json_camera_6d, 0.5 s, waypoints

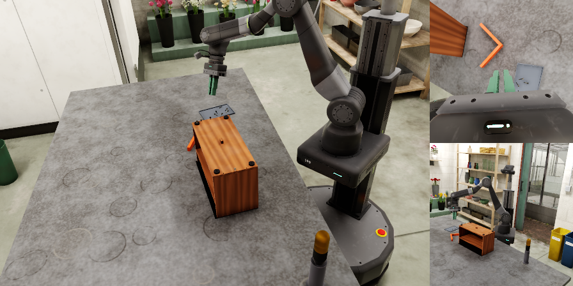R -12 -217 1516, -13 97 22, -54 -25 80, 10. Base. Camera 867, -8 -81 -59
{"arm": {"position": [-0.012, -0.217, 1.516], "rotation": [-0.833, 0.018, -0.553, -0.539, -0.255, 0.803], "gripper": 0.010}, "base": [0.000, 0.000, 0.000]}

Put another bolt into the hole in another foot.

{"arm": {"position": [-0.007, -0.209, 1.576], "rotation": [-0.430, 0.346, -0.834, -0.902, -0.214, 0.376], "gripper": 0.010}, "base": [0.000, 0.000, 0.000]}
